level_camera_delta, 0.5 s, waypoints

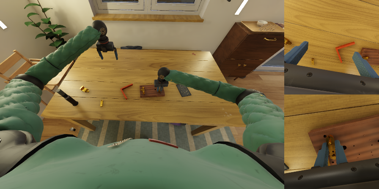R 156 704 498, 0 100 0, -100 0 -6, 17. L -263 485 659, 0 100 0, 100 0 -4, 110. Camera 763, 0 84 54, 100 0 0

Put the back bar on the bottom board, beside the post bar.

R499509499500500500483 L500500500500500500500
